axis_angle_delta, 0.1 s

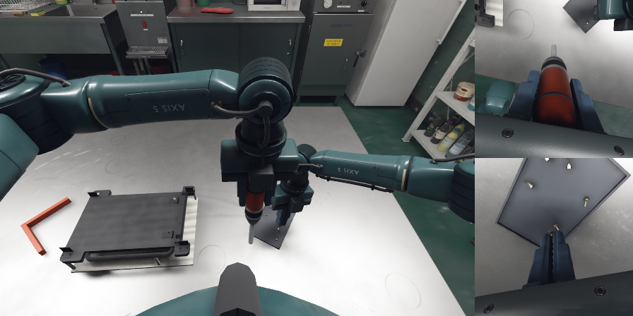R 452 -124 811, -20 12 -97, 29 -94 -18, 2. L 357 -31 1048, 0 0 -100, 3 -100 0, 34. Base. Head 0 44. Camera 112 0 1385, 72 0 -69, 0 -100 0

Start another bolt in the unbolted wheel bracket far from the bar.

right position: -1.7 1.4 0.3; rotation: 0.63 0.21 0.75 23.2; gripper: 0.4
left position: 0.0 0.0 0.1; rotation: 0.99 0.16 -0.05 0.1; gripper: 2.4
base: 0.0 0.0 0.0
